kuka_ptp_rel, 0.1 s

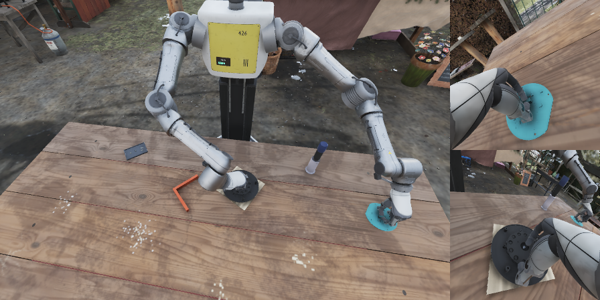R joints 68 15 -75 63 111 -68 -69, 577 75 40, -13 -6 -99, -51 86 2, 27, tips 15 21 122, 17 81 124, 7 47 80, -11 44 71. L joints 22 61 -28 58 74 -36 1, 613 706 6, 1 -6 -100, -98 -22 0, 0, tips 18 -42 121, 20 -60 122, 7 -47 70, -11 -44 62. Torso joints 762. Base. Camera 1037 129 870, -62 -12 -78, -17 99 -2

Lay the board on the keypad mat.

R: PTP_REL {A1 0.01, A2 -0.03, A3 0.01, A4 -0.06, A5 0.00, A6 -0.02, A7 -0.02}
R: GRIP(27.4)
L: PTP_REL {A1 0.03, A2 -0.02, A3 0.00, A4 -0.06, A5 0.04, A6 -0.01, A7 -0.06}
L: SET_thumb({thumb_x 1.0, thumb_y -1.0, thumb_z -0.6})
L: SET_index({index_x 0.2, index_y 1.0, index_z -0.2})
L: SET_ring({ring_x 0.0, ring_y -1.8, ring_z -0.7})
